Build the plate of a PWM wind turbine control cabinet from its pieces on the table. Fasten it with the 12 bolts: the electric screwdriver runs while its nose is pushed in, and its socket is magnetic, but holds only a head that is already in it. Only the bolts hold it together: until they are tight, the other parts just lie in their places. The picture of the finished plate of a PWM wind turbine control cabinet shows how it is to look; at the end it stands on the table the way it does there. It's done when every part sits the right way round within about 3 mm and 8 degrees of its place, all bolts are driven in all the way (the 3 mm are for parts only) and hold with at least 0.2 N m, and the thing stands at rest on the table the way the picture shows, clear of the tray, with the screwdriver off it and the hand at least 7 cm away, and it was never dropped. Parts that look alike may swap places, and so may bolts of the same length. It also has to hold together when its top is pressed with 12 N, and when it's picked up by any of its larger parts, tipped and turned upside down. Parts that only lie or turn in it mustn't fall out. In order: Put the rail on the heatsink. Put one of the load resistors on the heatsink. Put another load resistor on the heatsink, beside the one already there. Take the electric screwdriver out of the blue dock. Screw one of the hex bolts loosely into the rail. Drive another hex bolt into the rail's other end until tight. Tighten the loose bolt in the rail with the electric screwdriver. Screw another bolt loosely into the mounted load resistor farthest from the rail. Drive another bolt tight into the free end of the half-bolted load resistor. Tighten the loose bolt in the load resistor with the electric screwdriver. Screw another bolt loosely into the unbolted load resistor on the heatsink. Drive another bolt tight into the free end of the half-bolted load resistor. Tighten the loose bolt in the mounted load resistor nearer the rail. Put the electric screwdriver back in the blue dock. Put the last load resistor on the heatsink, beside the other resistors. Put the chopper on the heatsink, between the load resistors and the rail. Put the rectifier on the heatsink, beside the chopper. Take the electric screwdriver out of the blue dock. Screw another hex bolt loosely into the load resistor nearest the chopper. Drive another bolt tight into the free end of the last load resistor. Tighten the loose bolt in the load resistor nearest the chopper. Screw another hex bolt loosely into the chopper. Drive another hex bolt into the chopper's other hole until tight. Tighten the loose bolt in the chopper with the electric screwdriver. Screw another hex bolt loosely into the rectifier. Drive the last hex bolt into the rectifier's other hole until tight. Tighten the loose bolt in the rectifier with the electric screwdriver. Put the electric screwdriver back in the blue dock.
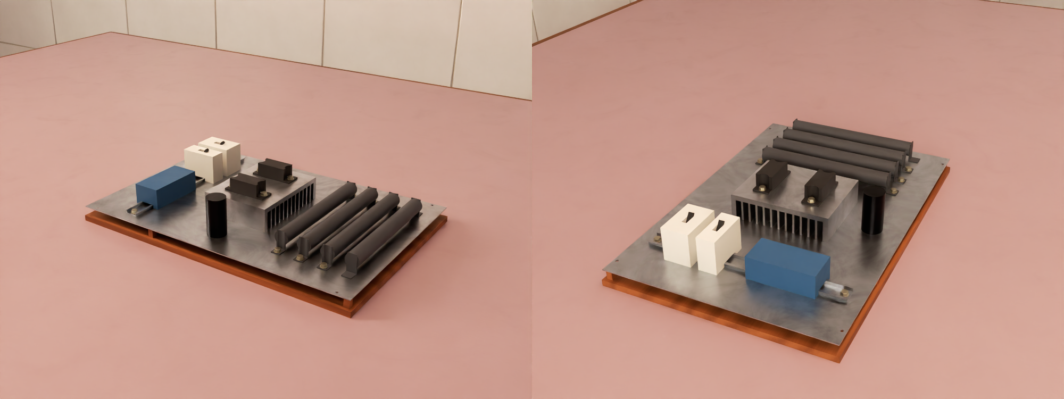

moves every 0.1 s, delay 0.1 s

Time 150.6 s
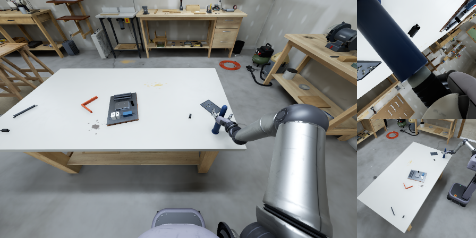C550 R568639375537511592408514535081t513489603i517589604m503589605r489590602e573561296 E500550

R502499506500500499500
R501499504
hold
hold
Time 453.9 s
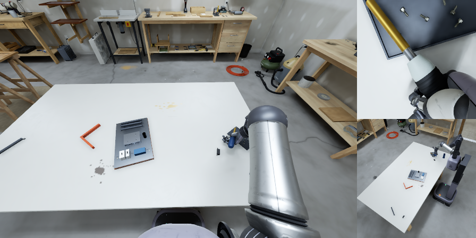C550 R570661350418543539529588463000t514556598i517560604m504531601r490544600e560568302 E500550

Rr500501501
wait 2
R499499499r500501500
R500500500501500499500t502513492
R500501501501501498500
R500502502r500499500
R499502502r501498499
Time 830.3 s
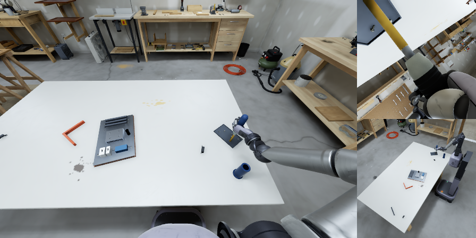C550 R584629352543506590410515542000t514555598i517561605m504532602r489544600e603561263 E500550

hold
Rt501514491m501495497
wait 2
Rm500496498
hold
R499498499m500497499
R498498500500497500500t502513492
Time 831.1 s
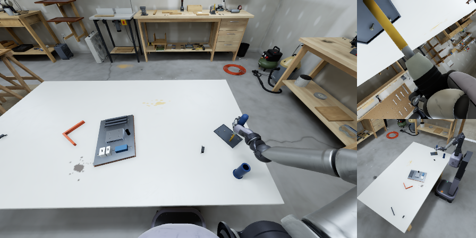C550 R584629352543505590410515542000t513555598i517561605m504531601r489543600e603560262 E500550

R497498500500493501500
R496498501500487501500
R494498502500481500500
R494499503500478500500t501514491
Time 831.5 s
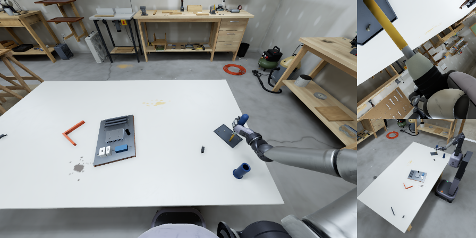C550 R583629353535505594407514534000t514555598i517561605m504532602r489543600e603560262 E500550

R493500503499476500500
R492500502499475500500
R491500501499474500500e490500520
R491499501499474500500
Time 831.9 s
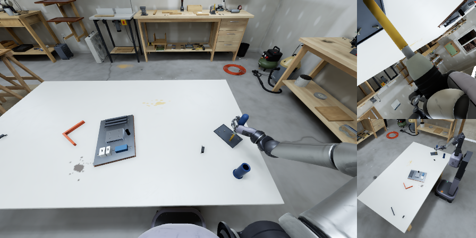C550 R581629354509505599401514509000t514555598i517561605m504532602r489543600e601559266 E500550

R492499500499475500500
R492499500499475500500
R491499499500475500500
R491499499500474500500
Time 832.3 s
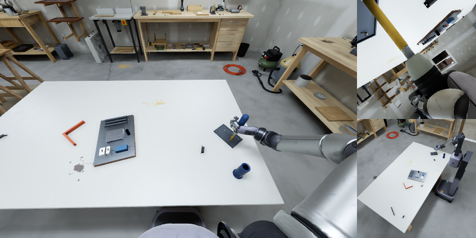C550 R578629354482505598403514481000t514555598i517561605m504532602r489543600e597560272 E500550

R492499498500475500500
R492499498499475500500t501513492
R492499497499476500500
R493499497499480500500
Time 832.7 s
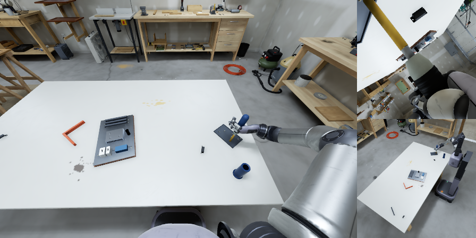C550 R575629353455505589412514455000t514555598i517561605m504532602r489543600e593565280 E500550

R494499498500485500500t502514491
hold
R498499499
R499501498500499499500t501513492
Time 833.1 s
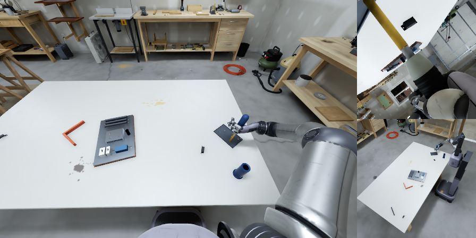C550 R573629353441505581420514441000t514555598i517560605m504532602r489543600e590570285 E500550

R500502499
R499502499
R499501500
R498500502500503499500t502514491
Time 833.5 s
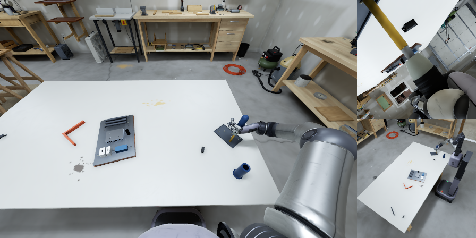C550 R573630353441506581421514441000t514555598i517560605m504532602r489543600e589571285 E500550

R499500505499507499500
R499500510499513500500
R499499515500519500500
R499499518500523500500t501513492e508489489
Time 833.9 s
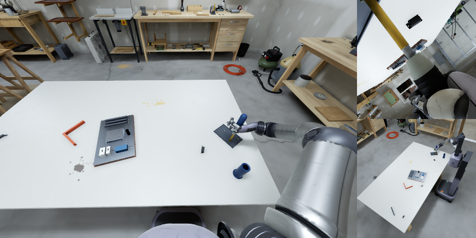C550 R573630355448506585416514448000t514556598i518560605m504532602r489543600e590569285 E500550

R499499519501524500500m501496497
R499499519500525500500
R498499519500525500500
R498499518500525500500t502514491
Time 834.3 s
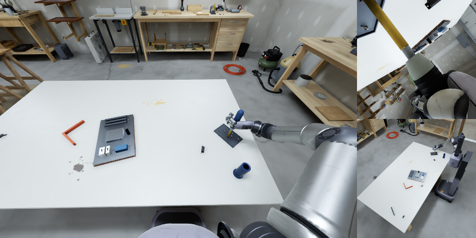C550 R574629362473506596405514472000t513555598i517560605m504531601r489543600e592565282 E500550

R498499517500525500500
R499500517500525499500
R498500516500525499500
R498500516500524500500
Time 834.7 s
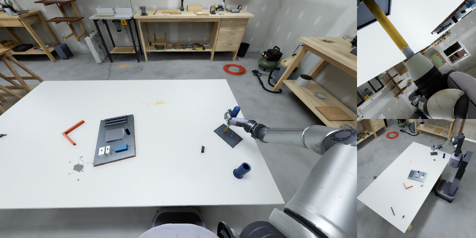C550 R574629368500505600401515500000t513556598i517560605m504531601r489543600e594563279 E500550

R498499515499524500500r501499500
R498499515499524500500e502507501
R498500514499524500500
R499499513500520500500t503513492
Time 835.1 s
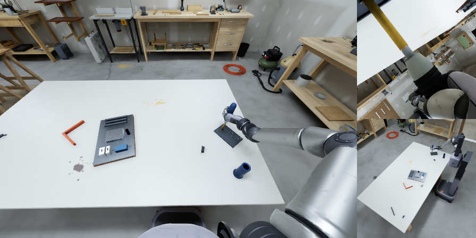C550 R575630373527505596405515526000t513556598i517560605m504531601r490543600e594564278 E500550

R500499512500515500500r500501500
R502499511500510500500
R503499510
R504499508m500497499r500498499
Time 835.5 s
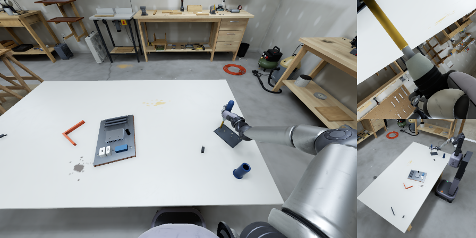C550 R576630377542505590410515541000t513555598i517560605m504531601r490544600e593565281 E500550

R504499507t503514491
R504499506
R505499506
R505499505
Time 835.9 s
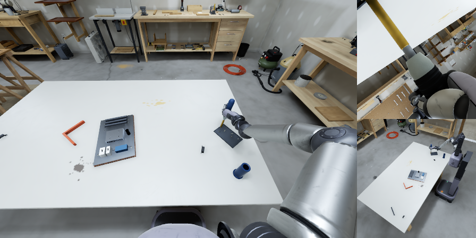C550 R578630380543506590411515542000t514556598i518560605m504532602r490542600e591566283 E500550

R505499504t502513492
R505499504
R504499504r500500501
R505499504
